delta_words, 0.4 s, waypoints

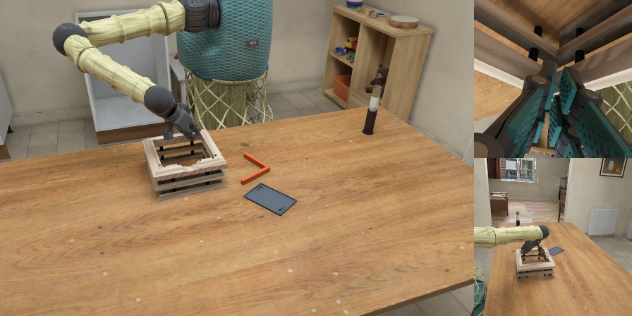R -147 684 1231, 35 77 53, -76 -9 64, 6. Base. Camera 816, 1 54 84, 100 -1 0

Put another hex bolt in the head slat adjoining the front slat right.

R right 2 up 1 away 3 cw 1 close 1 B500500499
